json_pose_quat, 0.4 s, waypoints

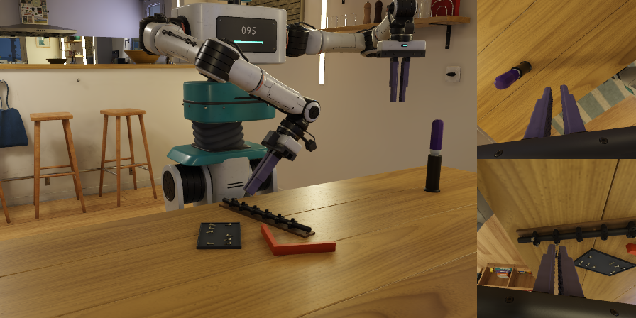R 310 -96 63, -12 -60 -79, 98 -20 0, 6. L 359 400 287, 0 0 -100, -50 -87 0, 15. Base. Camera 1261 -707 379, -84 51 -20, 52 86 0
{"right": {"position": [0.310, -0.096, 0.063], "rotation": [0.207, 0.732, 0.599, -0.250], "gripper": 0.006}, "left": {"position": [0.359, 0.400, 0.287], "rotation": [0.002, -0.966, 0.259, -0.001], "gripper": 0.015}, "base": [0.000, 0.000, 0.000]}

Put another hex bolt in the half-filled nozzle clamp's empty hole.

{"right": {"position": [0.304, -0.089, 0.039], "rotation": [0.232, 0.708, 0.597, -0.298], "gripper": 0.000}, "left": {"position": [0.359, 0.399, 0.286], "rotation": [0.001, -0.966, 0.259, -0.001]}}
